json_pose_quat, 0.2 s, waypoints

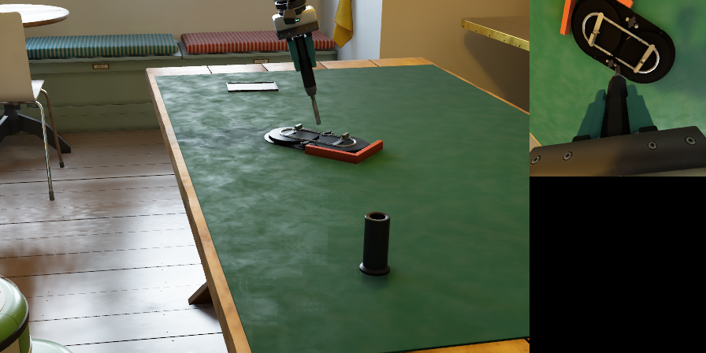R 780 204 183, 25 0 -97, -96 11 -24, 27. Base. Camera 331 -1610 578, 18 92 -34, 98 -19 0
{"arm": {"position": [0.780, 0.204, 0.183], "rotation": [0.092, -0.663, 0.738, -0.083], "gripper": 0.027}, "base": [0.000, 0.000, 0.000]}

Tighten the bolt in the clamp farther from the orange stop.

{"arm": {"position": [0.782, 0.203, 0.196], "rotation": [0.031, -0.725, 0.688, -0.028], "gripper": 0.000}}
